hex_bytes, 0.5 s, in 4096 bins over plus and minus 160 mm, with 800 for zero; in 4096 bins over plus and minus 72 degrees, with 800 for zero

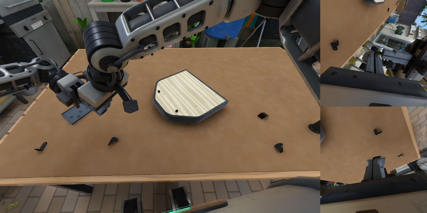R -166 285 247, -37 91 20, -48 -1 -88, 1. L -192 311 243, 80 42 -44, 37 -91 -20, 2. Base. Head -11 50. Camera 484, 0 77 64, 100 0 0

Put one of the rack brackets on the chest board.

800800800800800800FFF800800800800800800D83800800800800800
